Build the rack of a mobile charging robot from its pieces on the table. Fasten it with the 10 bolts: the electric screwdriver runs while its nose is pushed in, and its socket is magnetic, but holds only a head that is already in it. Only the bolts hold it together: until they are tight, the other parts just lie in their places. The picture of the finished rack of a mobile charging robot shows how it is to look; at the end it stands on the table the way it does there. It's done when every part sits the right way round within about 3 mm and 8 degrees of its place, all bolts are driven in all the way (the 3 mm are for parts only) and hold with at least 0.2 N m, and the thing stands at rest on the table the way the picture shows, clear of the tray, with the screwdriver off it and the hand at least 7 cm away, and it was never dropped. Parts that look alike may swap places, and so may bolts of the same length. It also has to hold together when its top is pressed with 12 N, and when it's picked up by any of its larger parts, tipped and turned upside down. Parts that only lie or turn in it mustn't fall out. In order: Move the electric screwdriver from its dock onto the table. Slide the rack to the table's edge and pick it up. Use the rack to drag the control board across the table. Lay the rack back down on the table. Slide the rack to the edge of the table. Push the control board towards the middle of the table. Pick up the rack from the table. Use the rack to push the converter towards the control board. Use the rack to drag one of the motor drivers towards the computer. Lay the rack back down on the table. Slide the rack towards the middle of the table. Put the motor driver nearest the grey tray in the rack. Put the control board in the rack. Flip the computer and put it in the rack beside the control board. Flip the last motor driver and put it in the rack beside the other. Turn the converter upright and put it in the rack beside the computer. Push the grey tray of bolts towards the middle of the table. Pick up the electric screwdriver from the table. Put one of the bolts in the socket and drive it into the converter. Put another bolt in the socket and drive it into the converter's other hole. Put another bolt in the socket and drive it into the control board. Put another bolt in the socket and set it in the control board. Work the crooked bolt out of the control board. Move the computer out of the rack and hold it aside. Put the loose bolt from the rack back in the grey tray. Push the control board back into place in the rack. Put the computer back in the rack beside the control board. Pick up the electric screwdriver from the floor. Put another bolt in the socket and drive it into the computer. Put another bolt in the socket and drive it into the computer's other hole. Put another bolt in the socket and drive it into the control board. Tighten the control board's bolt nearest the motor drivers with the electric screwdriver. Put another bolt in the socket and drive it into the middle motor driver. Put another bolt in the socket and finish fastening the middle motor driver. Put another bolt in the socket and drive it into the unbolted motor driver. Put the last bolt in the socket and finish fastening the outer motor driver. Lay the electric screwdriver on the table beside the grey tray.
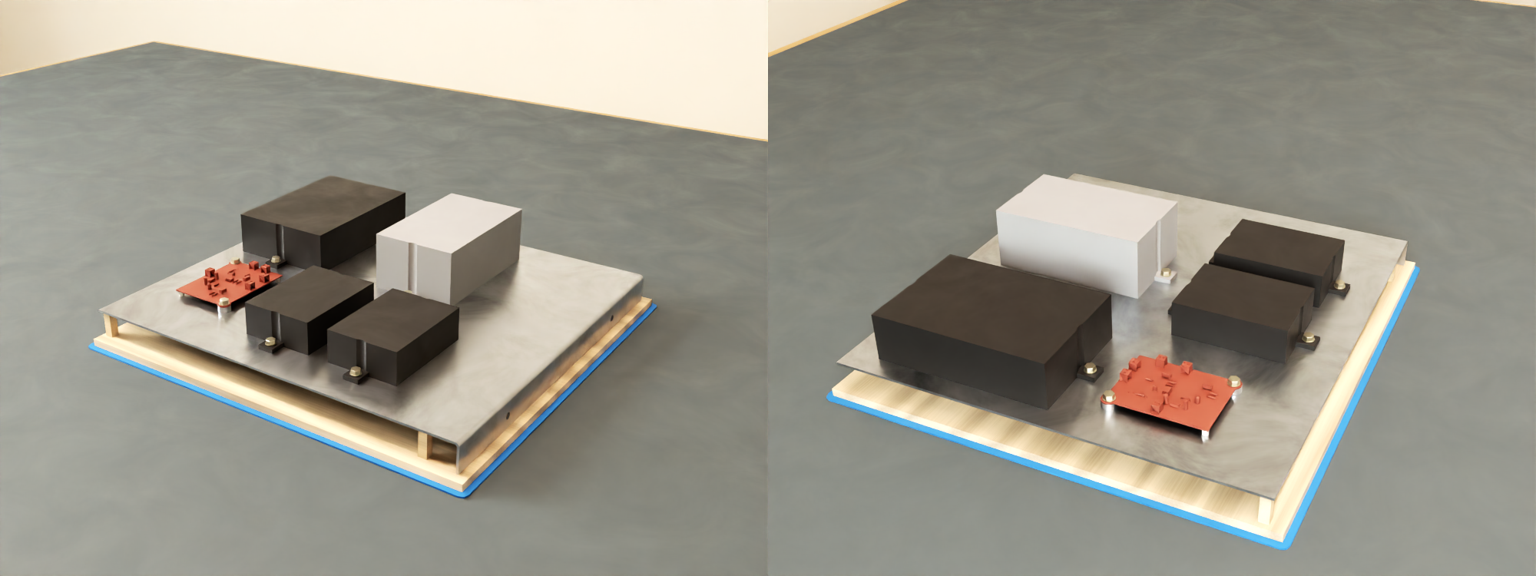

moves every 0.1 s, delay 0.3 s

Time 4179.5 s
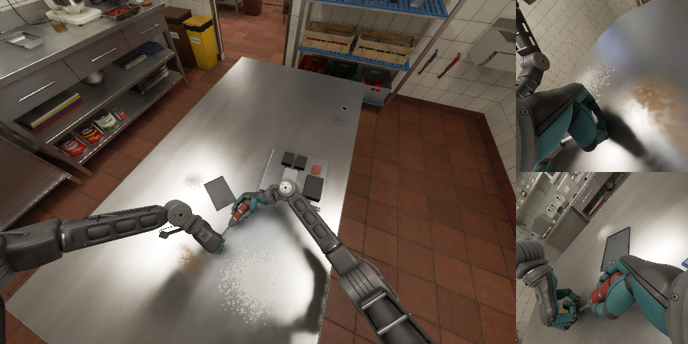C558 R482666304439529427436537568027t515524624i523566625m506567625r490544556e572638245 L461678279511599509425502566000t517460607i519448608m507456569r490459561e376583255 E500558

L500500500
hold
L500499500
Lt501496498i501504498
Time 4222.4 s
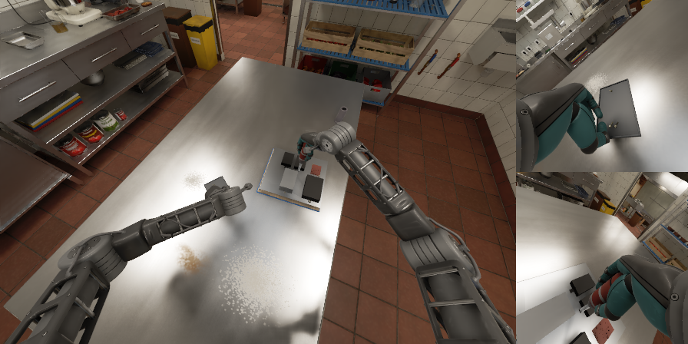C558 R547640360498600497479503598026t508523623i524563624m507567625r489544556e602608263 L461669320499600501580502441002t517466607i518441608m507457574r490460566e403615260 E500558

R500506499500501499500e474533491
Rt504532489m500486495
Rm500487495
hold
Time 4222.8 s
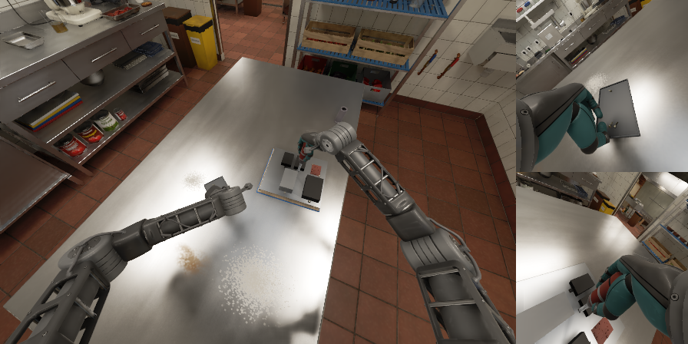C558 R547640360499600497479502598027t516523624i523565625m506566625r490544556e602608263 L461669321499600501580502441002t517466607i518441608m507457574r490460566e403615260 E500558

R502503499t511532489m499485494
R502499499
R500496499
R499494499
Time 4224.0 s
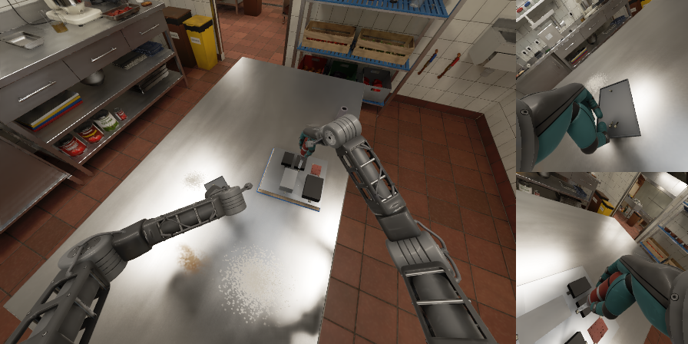C558 R547632360499600497480503598027t518524624i524566625m506566625r490544556e596613263 L461669320499600501580502441002t517466607i518441608m507457574r490460566e403615260 E500558

R500498500
hold
hold
Rt501531489
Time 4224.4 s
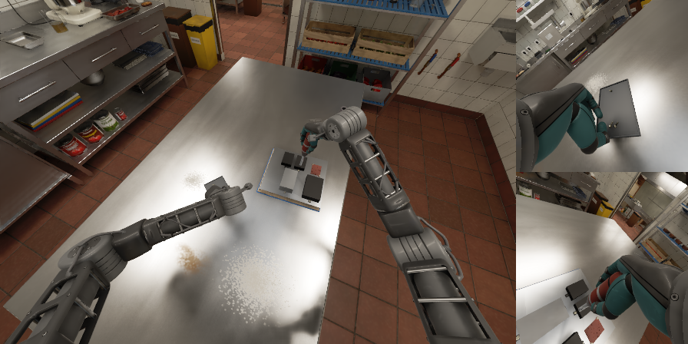C558 R547627360499600497480503598027t517524624i524566625m506566625r490544556e596611265 L461669320499600501580502441002t517466607i518441608m507457574r490460566e403615260 E500558

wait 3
Rt501531489
hold
Rt500531489
hold
hold
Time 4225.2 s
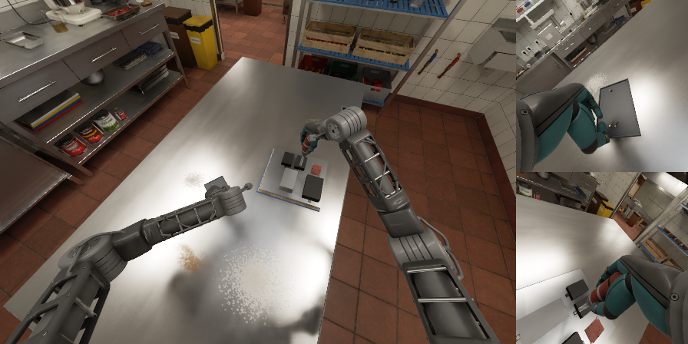C558 R547627360499600497480503598027t517524624i524566625m506566625r490544556e596611265 L461669320499600501580502441002t517466607i518441608m507457574r490460566e403615260 E500558

hold
Ri498486496
hold
Rt502531489
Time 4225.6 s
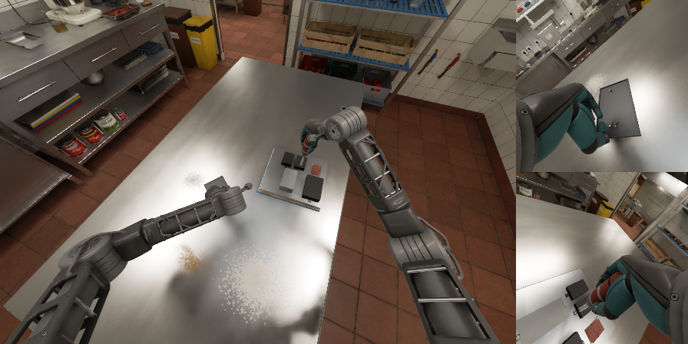C558 R547627360499600497480503598027t515524624i524566625m506567625r490544556e596611265 L461669320499600501580502441002t517466607i518441608m507457574r490460566e403615260 E500558

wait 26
Rt503531489
hold
hold
Rt502531489
hold
hold
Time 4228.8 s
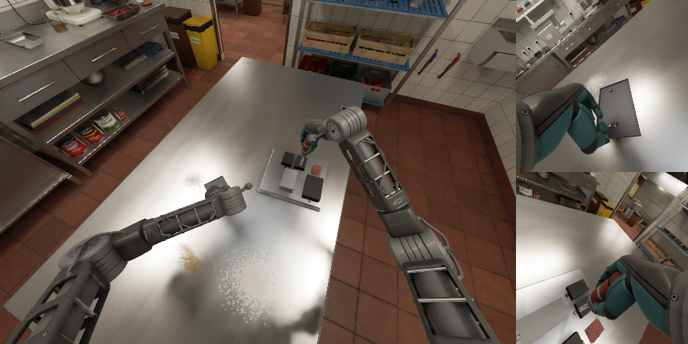C558 R547627360499600497480503598027t516524624i524566625m506567625r490544556e596611265 L461669320499600501580502441002t517466607i518441608m507457574r490460566e403615260 E500558

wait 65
Rt501531489
hold
hold
Rt502531489
hold
hold
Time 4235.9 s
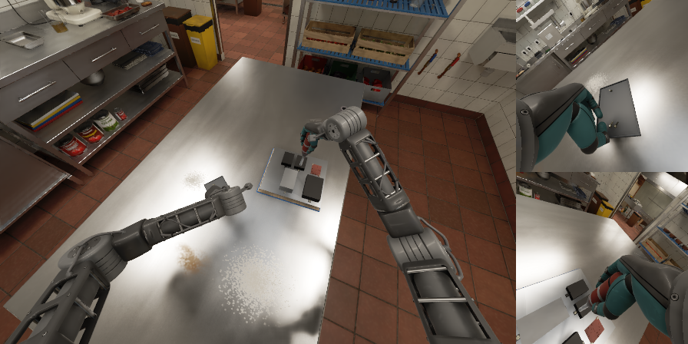C558 R547627360499600497480503598027t515524624i524565625m506567625r490544556e596611265 L461669320499600501580502441002t517466607i518441608m507457574r490460566e403615260 E500558

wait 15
Rt503531489
hold
hold
hold
L501502501500498500500
L504508504500494500500
L507513506500490500500e517505505
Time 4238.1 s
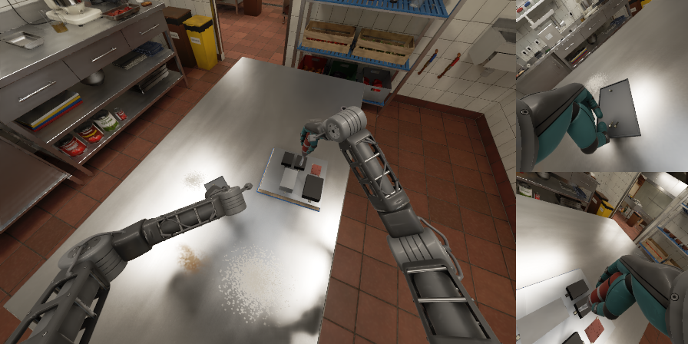C558 R547627360499600497480503598027t516524624i524566625m506567625r490544556e596611265 L461669320499600501580502441002t517466607i518441608m507457574r490460566e403615260 E500558

L508515507500488500500
Rt502531489 L506515506500490500500
L503514503500494500500
L500512501
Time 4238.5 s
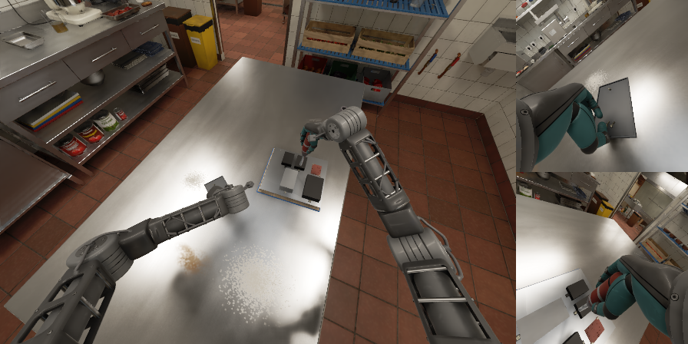C558 R547627359499600497480503598027t516524624i524566625m506567625r490544556e596611265 L463672322499600501585502447002t517466607i518441608m507457574r490460566e407616261 E500558

hold
hold
hold
hold
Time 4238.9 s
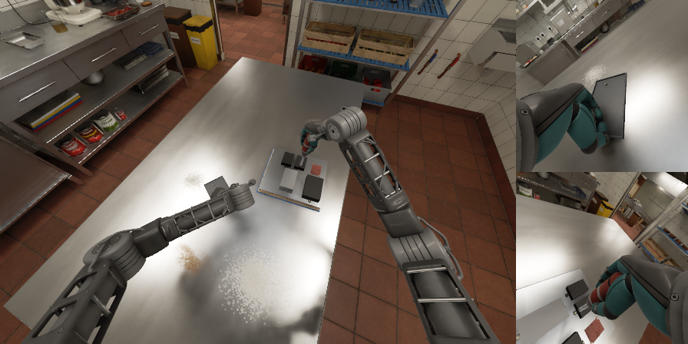C558 R547627359499600497480503598027t516524624i524566625m506567625r490544556e596611265 L464678323498600500590502456002t517465606i518441608m507457574r490460566e412619262 E500558

Lt501500501
hold
Lt501499501i501503500
Lt500496500i501505500
L501499500i501505500
Li500505500
Li500504500
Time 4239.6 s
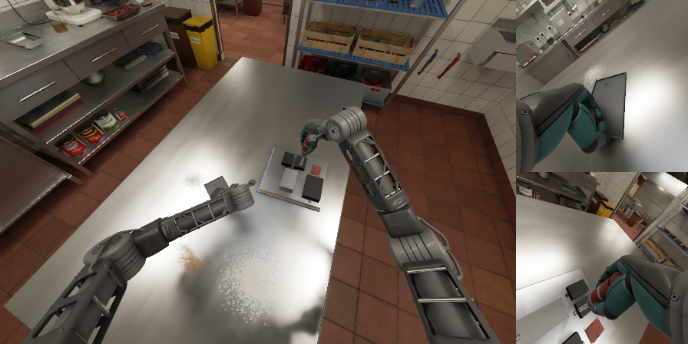C558 R547627360499600497480503598027t516524624i524566625m506567625r490544556e596611265 L464678323499600501590501456000t518464606i519442608m507457574r490460566e412619262 E500558

Lt500497500
Lt500496500
Lt500500499
Lt501499498i501504497m500500499r500500499
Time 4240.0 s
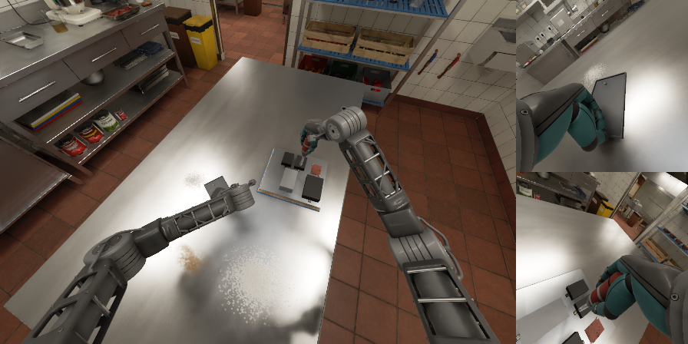C558 R547627359499600497480503598027t516524624i524566625m506567625r490544556e596611265 L464678323498600501590502455000t517461606i519448608m507457574r490460566e412619262 E500558

Lt501496497i502507496m500500497r500500497
Lt501494497
Lm500500497r500500497
Lt500494496m500500497r500500497
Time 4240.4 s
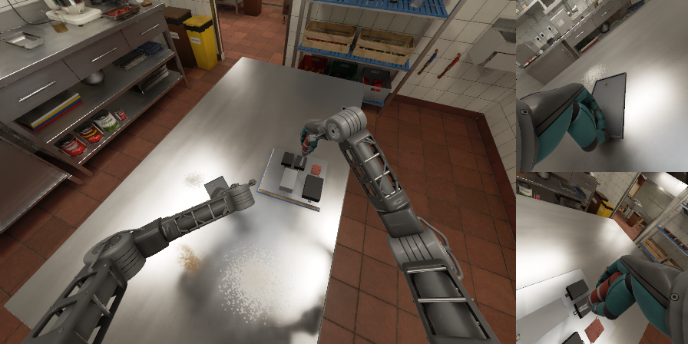C558 R547627360499600497480503598027t516524624i524566625m506567625r490544556e596611265 L464678323498600501589502455000t518461606i519448608m507457574r490460565e412619262 E500558

Lm500500497
Lm500500497r500500497
Lt501494496m500500497
Lt501494497i499505497m500500497r500499497
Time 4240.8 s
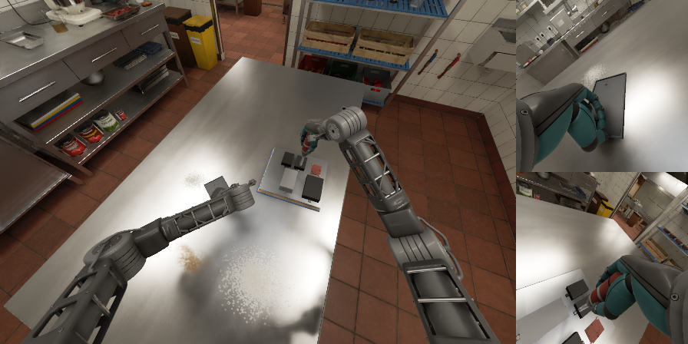C558 R547627360499600497480503598027t516524624i524566625m506567625r490544556e596611265 L464677323498600501589502455000t518461606i521449608m507457570r490460561e412619262 E500558

L500498500t501496497i499504497m500500497
L500495500t501496498i499503498r500499498
L500491500t501497498m500499499r500499499
L500489501i500502499m500499500r500499500
L500492501t501497499m500499501r500500502
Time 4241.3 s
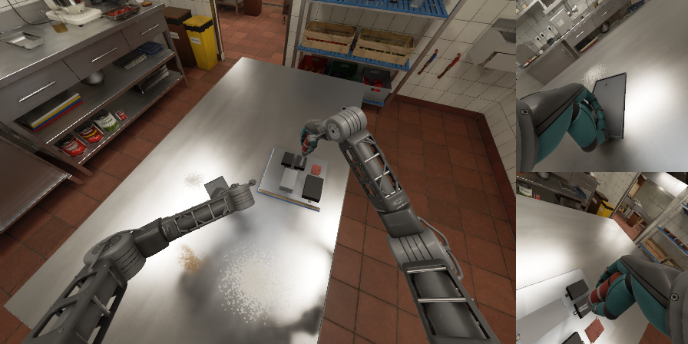C558 R547627359499600497480503598027t516524624i524566625m506567625r490544556e596611265 L464677323498600501589502455000t517461606i520449608m507457565r490459558e412619262 E500558

Lm500500502
Lt501498499m500500502r500501502
L500500500m500501502r500500502
Lm500500502
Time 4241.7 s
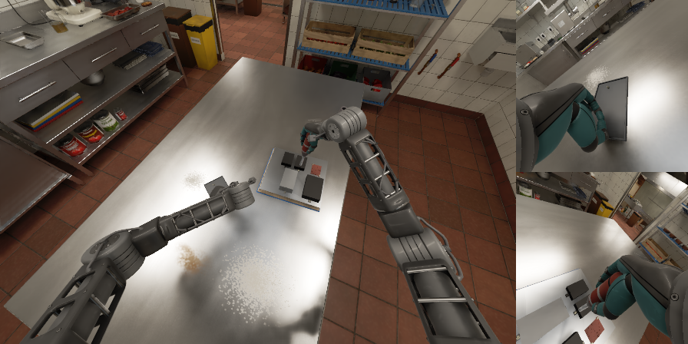C558 R547627360499600497480503598027t516524624i524566625m506567625r490544556e596611265 L464674323498600501589502455000t518461606i520449608m507456565r490458557e411618262 E500558

Li500501499r500500501
Lm500500501
hold
Lm500500501r500500501
Lt500498499
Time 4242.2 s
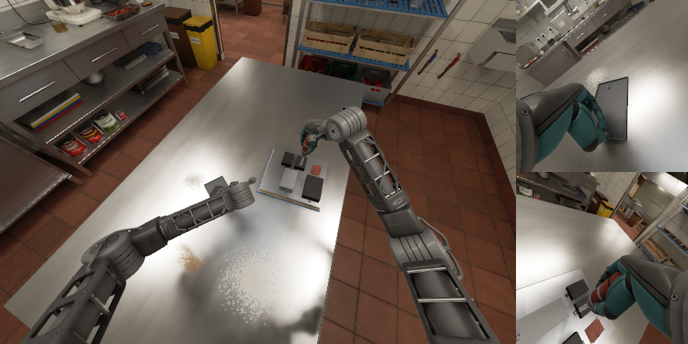C558 R547627360499600497480503598027t516524624i524566625m506567625r490544556e596611265 L464674323498600501589502455000t518461606i519448608m507456568r490458560e411618262 E500558

hold
hold
Ri497485495
hold
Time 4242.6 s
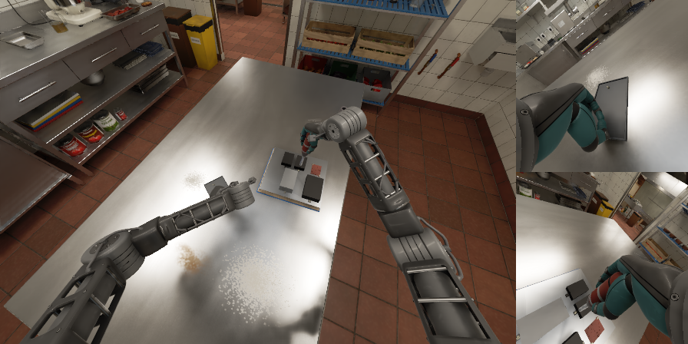C558 R547627360499600497480503598027t516524624i524566625m506567625r490544556e596611265 L464674323498600501589502455000t518461606i519448608m507456569r490458561e411618262 E500558

hold
hold
hold
Ri498486495
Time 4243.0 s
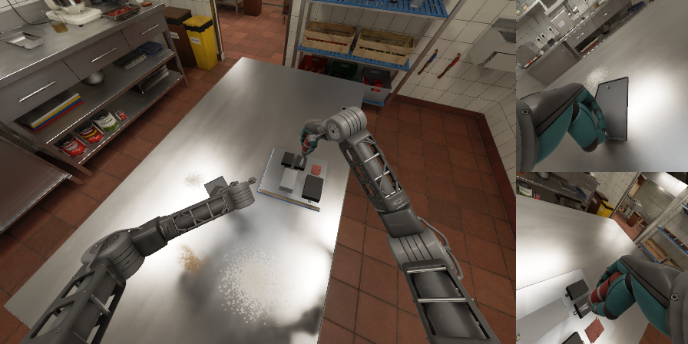C558 R547627360499600497480503598027t516524624i523566625m506567625r490544556e596611265 L464674323498600501589502455000t518461606i519448608m507456569r490458561e411618262 E500558

hold
L500500498500504500500
L500500496500510500500
L498500493499515501500
L498500492499518501500e480492496
L498500492500519500500
L498500492500520500500
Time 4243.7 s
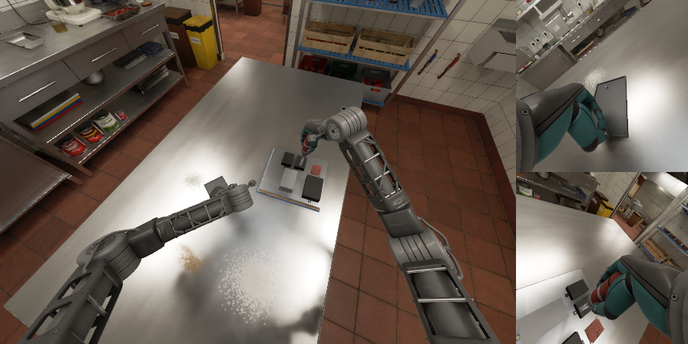C558 R547627359499600497480503598027t516524624i523566625m506567625r490544556e596611265 L464674322498600501585502447000t518461606i519448608m507456569r490458561e409618262 E500558

L498500492499520501500
Rt501531489 L499500492499520501500
L499500492499519500500
L499500492500519500500e480489493
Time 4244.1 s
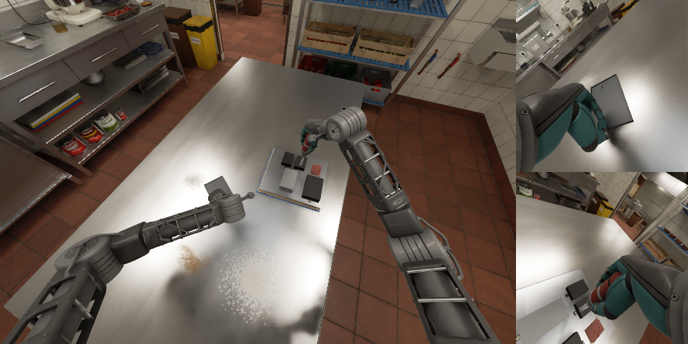C558 R547627359499600497480503598027t516524624i523566625m506567625r490544556e596611265 L463674318497600501567502426000t518461606i519448608m507456569r490458561e401615259 E500558

L498500491500520500500
Ri499486496 L498500492499520500500
L499500492499519500500
L499500492500519501500
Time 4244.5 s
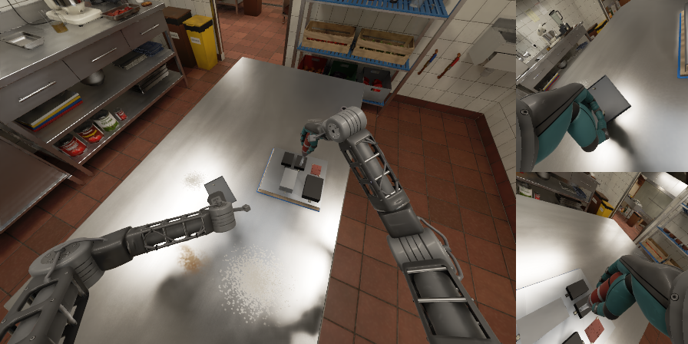C558 R547627359499600497480503598027t515524624i523566625m506567625r490544556e596611265 L463674315497600501544502410000t518461606i519448608m507456569r490458561e393611257 E500558

L499500491500520501500
L499500492500520501500
L499500492500519500500e484486492
L499500492500519500500
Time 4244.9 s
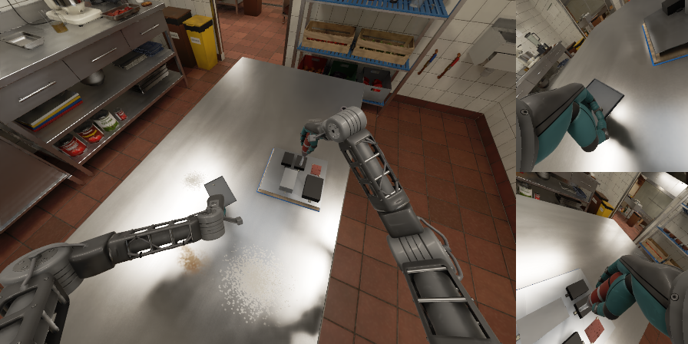C558 R547627360499600497480503598027t515524624i524565625m506567625r490544556e596611265 L462674311496600501518502402000t518461606i519448608m507456569r490458561e386607253 E500558

Rt502531489 L498500492500520500500
L499500491500520501500
L499500491500520501500
L499500492500519500500
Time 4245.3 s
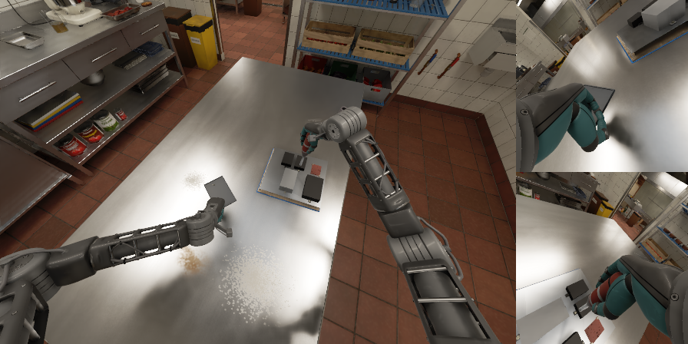C558 R547627360499600497480503598027t515524624i524565625m506567625r490544556e596611265 L462674308495600503490502401000t518461606i519448608m507456569r490458561e380602249 E500558

L499499492500519500500
L499499492500520501500
L499500492500520501500
L499500492500519500500
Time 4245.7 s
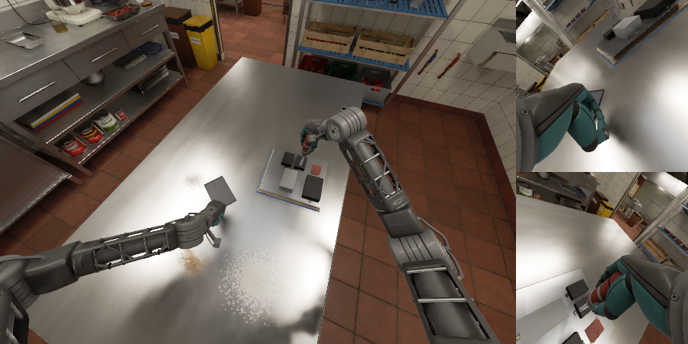C558 R547627360499600497480503598027t515524624i524565625m506567625r490544556e596611265 L461674304495600504462502407000t518461606i519448608m507456569r490458561e375598245 E500558

Rt503531489 L499500491500519500500e493486498
L499500491501520500500
R497496498498499502500 L499500492501520500500
R493492494495498506500 L499500492500519500500
